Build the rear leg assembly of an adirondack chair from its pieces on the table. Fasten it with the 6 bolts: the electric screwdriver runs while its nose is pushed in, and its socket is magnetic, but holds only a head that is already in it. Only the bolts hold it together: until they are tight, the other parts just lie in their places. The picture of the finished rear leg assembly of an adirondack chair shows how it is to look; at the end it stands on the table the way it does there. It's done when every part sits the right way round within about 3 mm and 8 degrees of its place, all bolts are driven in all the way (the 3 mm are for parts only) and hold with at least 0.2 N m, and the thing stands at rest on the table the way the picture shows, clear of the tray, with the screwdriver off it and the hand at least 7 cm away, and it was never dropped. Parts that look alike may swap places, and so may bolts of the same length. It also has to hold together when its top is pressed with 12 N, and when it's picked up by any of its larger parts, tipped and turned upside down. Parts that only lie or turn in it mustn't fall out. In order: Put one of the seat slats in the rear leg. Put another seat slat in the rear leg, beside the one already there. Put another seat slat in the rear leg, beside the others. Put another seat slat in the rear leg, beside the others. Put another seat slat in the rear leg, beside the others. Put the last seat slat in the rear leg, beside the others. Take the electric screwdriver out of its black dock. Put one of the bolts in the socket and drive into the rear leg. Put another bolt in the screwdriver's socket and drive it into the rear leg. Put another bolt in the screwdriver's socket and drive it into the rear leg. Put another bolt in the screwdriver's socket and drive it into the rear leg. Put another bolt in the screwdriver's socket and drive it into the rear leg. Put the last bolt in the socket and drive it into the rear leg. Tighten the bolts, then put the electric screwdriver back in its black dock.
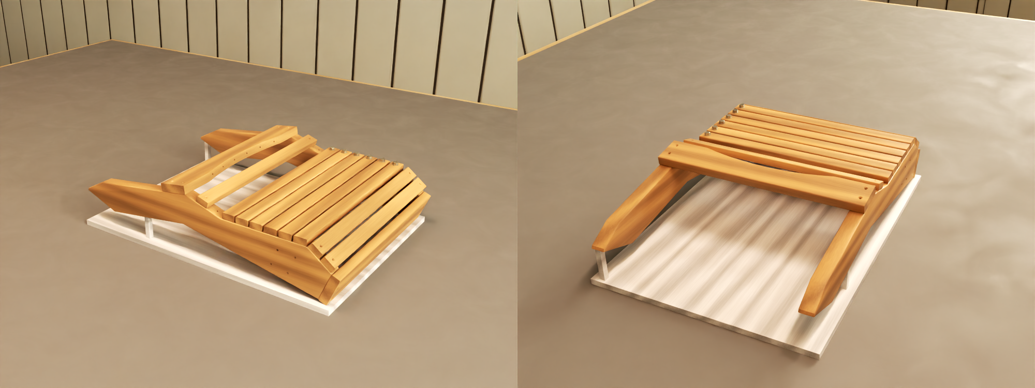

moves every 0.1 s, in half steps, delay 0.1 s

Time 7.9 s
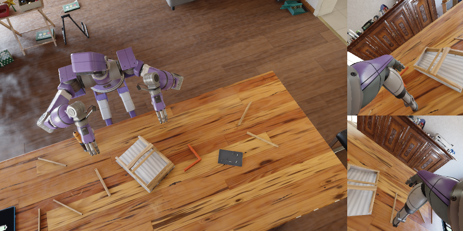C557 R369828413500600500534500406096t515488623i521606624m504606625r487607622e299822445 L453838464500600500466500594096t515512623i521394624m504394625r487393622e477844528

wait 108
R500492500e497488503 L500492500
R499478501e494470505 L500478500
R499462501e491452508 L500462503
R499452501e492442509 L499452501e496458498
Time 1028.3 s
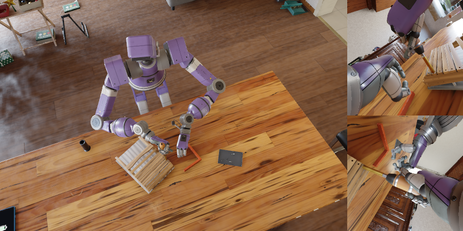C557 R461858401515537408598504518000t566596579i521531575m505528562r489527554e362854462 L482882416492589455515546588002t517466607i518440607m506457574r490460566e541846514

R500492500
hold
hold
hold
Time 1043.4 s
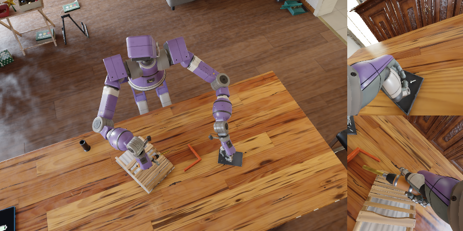C557 R433867402481588543544547423000t566596579i521531575m505528562r489527554e375833443 L551903420485598486434500575001t517465606i518441608m506457574r490460566e548840519

R487504498514514498500
R493502498
hold
hold
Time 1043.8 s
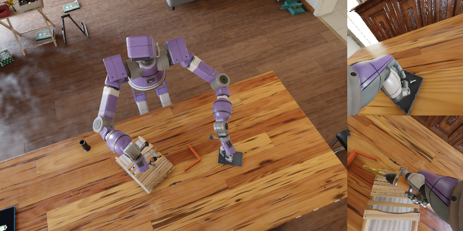C557 R431868402488583555536555425000t566596579i521531575m505528562r489527554e375833443 L551903420485598487434500575001t517465606i518441608m506457574r490460566e548840519

hold
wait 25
L499500499
L492504491500508500500
L485508484499518501500e497492487
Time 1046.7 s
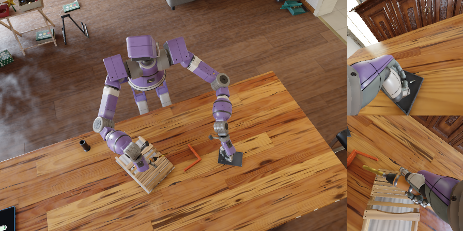C557 R431868402487583554536555425000t566596579i521531575m505528562r489527554e375833443 L551903420485598487434500575001t517465606i518441608m506457574r490460566e547840519

L481510482499524501500
L484510485500522500500
L488514492500512500500
L495514497
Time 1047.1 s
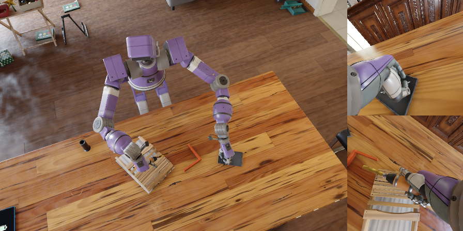C557 R431868402487583554536555425000t566596579i521531575m505528562r489527554e375833443 L547906416482598489447500585001t517465606i518441608m506457574r490460566e546840515

hold
L501504501500500500500
hold
L500500500
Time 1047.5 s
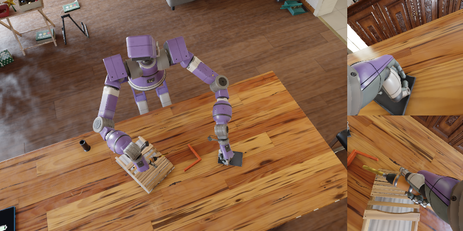C557 R431868402487583554536555425000t566596579i521531575m505528562r489527554e375833443 L547907416482598489447500585001t517465606i518441608m506457574r490460566e546840515

hold
L500500500
L500504500
L500508500500502500500
L500508500
L500506500
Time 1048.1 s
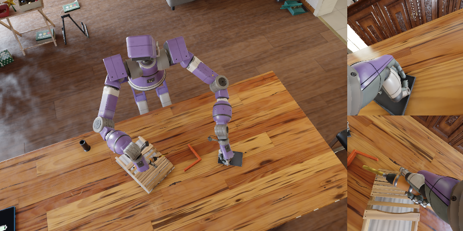C557 R431868402487583554536555425000t566596579i521531575m505528562r489527554e375833443 L547908416482598489447500585001t517465606i518441608m506457574r490460566e545841515

hold
L500506500i500500501
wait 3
Lt500496500i500503501
Li500504501
Lt500496500
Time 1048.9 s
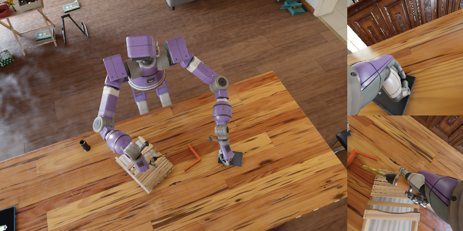C557 R431868402487583554536555425000t566596579i521531575m505528562r489527554e375833443 L547908416482598488448501585000t517465606i519442607m506457574r490460566e545841515

L497504503i500505500
Lt500497500
L500506503t500497500
Lt500496500i500502499
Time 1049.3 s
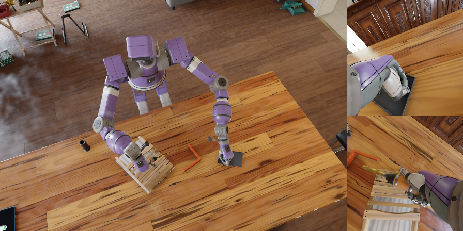C557 R431868402487583554536555425000t566596579i521531575m505528562r489527554e375833443 L547908416482598488448501585000t517461606i519447608m506457574r490460566e545841515

L500506503t501499498i501503498
Lt501497497i501505497m500500497r500500497
hold
Lm500500497r500500497
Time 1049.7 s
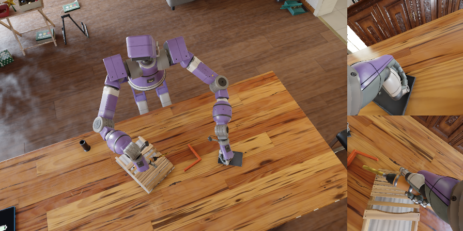C557 R431868402487583554536555425000t566596579i521531575m505528562r489527554e375833443 L547908416482598488448501585000t518460606i519447608m506457574r490460565e545841515

Lm500500497r500500497
L500500503m500500497
L500494503m500500497r500500497
L501480501m500500497r500499497
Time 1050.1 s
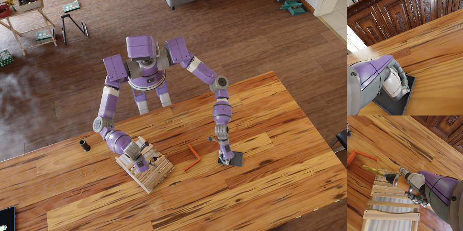C557 R431868402487583554536555425000t566596579i521531575m505528562r489527554e375833443 L547908416482598489448500585000t518460606i519448608m506457569r490460561e545841515

L500466500m500500497
L500470500t500495498m500500497r500499497
Lm500500497
Lm500499498r500499498
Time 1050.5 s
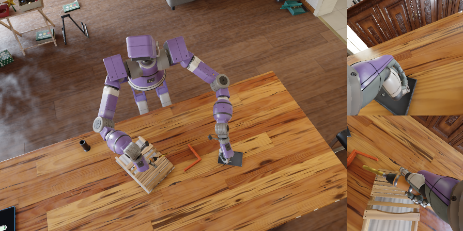C557 R431868402487583554536555425000t566596579i521531575m505528562r489527554e375833443 L547903416482598489448500585000t518460606i519448608m507457566r490459558e547839516

L500500500m500499498
Lm500499499r500499499
Lm500499499
hold
L503500503500502500500
L508498515500508500500
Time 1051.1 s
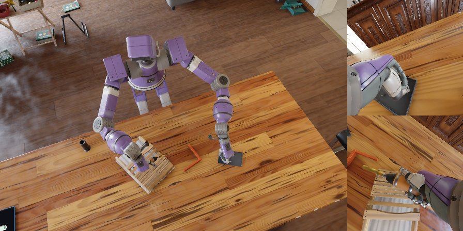C557 R431868402487583554536555425000t566596579i521531575m505528562r489527554e375833443 L547903416482598489448500585000t517460606i519448608m507455563r490457556e547839516

L515498532500518500500
L524496548500528500500
L531496558500536500500
L533496564500540500500
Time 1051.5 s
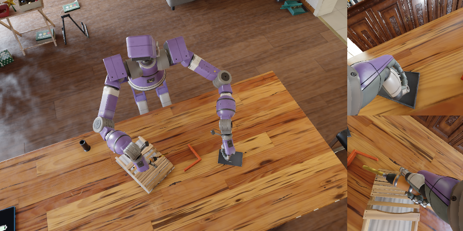C557 R431868402487583554536555425000t566596579i521531575m505528562r489527554e375833443 L551902425481598492464500593000t517460606i519448608m507455563r490457556e552835524

L533496564501540501500
L532494563501538501500
L533494564500538500500
L532496566500540500500
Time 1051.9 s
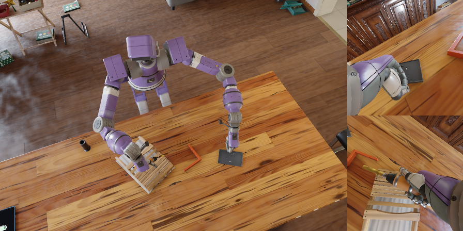C557 R431868402487583554536555425000t566596579i521531575m505528562r489527554e375833443 L558901438480598498491500600000t517460606i519448608m507455563r490457556e556831533

L532498563501540501500
L533496561500540503500
L532494563500540500500
L532494566500540500500
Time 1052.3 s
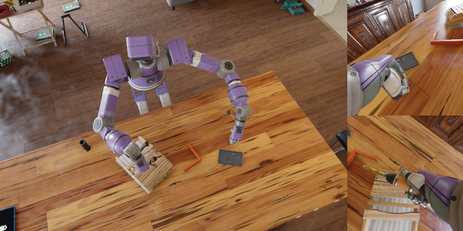C557 R431868402487583554536555425000t566596579i521531575m505528562r489527554e375833443 L563900450479598503515500599000t517460606i519448608m507455563r490457556e557831537

L530494561500538500500
L525498550500530500500
L519498537500524500500
L509498519
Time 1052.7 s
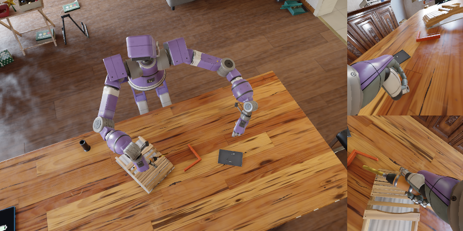C557 R431868402487583554536555425000t566596579i521531575m505528562r489527554e375833443 L569899462481598507540501592000t517460606i519448608m507455563r490457556e557830540

hold
L500500500503502500500
L500502500
hold
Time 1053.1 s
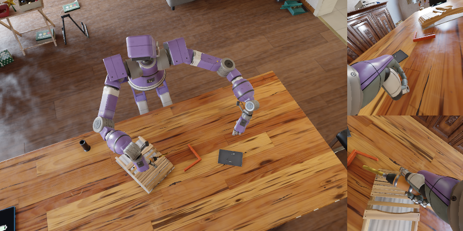C557 R431868402487583554536555425000t566596579i521531575m505528562r489527554e375833443 L569899463481598509542500591000t517460606i519448608m507455563r490457556e557830540

hold
B500501499
B499504492
B497510481
B495517467
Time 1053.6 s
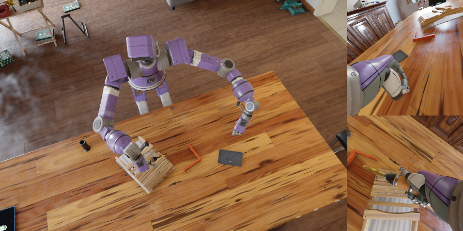C557 R430868402488583554536555424000t566596579i521531575m505528562r489527554e375833444 L569899462481598509543500590000t517460606i519448608m507455563r490457556e558831539

B494524456
B494529446
B493533440
B492536433
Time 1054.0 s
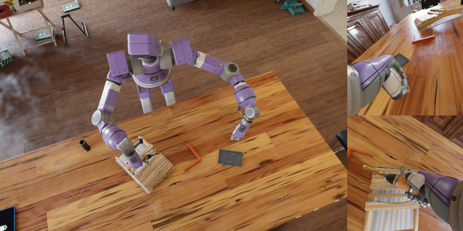C557 R420868410495583556525555420000t566596579i521531575m505528562r489527554e370833461 L566899450483598512555500583000t517460606i519448608m507455563r490457556e566831525

B492537432
B493537431
B493536433
B493533437
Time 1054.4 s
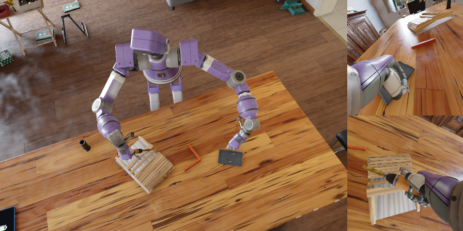C557 R407868423506583555509555417000t566596579i521531575m505528562r489527554e369833483 L558899434485598515570500571000t517460606i519448608m507455563r490457556e573831507

B493530444
B494525453
B496519465
B497512476
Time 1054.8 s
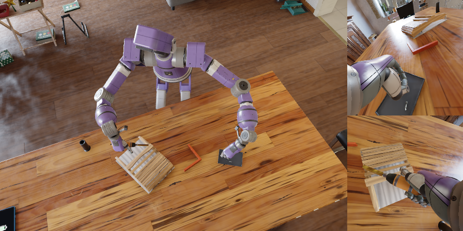C557 R399868434515583554496555416000t566596579i521531575m505528562r489527554e370833498 L550899422488598517580500560000t517460606i519448608m507455563r490457556e575831494

hold
hold
hold
hold
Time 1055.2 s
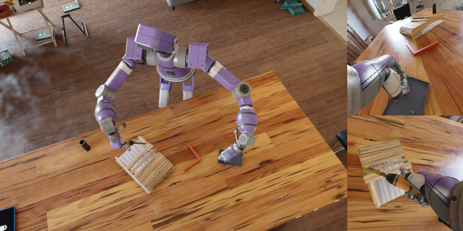C557 R397868436516583553494555417000t566596579i521531575m505528562r489527554e370833500 L548899420488598517582500557000t517460606i519448608m507455563r490457556e575831493

hold
hold
hold
hold
hold
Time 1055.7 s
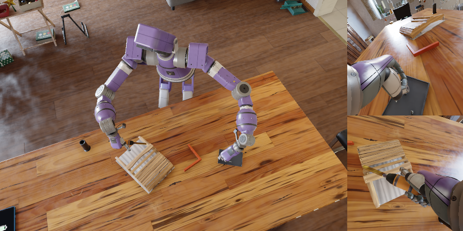C557 R398868436516583553494555417000t566596579i521531575m505528562r489527554e370833500 L548899420488598517582500557000t517460606i519448608m507455563r490457556e575831493

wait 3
L500512500
L499540499
L497550497
L497532497
hold
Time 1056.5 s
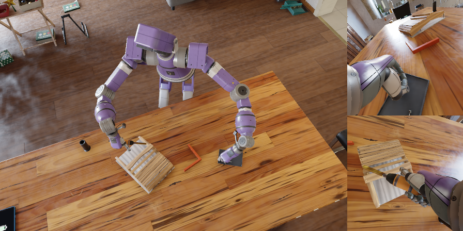C557 R398868436516583553494555417000t566596579i521531575m505528562r489527554e370833500 L548905420488598517582500557000t517460606i519448608m507455563r490457556e573834491

hold
hold
hold
L501504501t501496497
L501508501
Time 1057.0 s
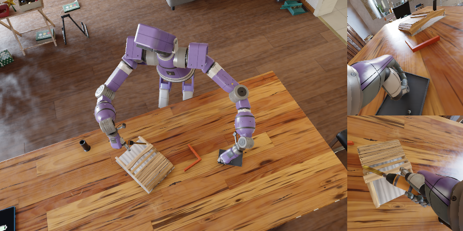C557 R398868436516583553494555417000t566596579i521531575m505528562r489527554e370833500 L548907420488598517582500557000t517460606i519448608m507455563r490457556e572835491

L500512500
L499512499
hold
L500500500
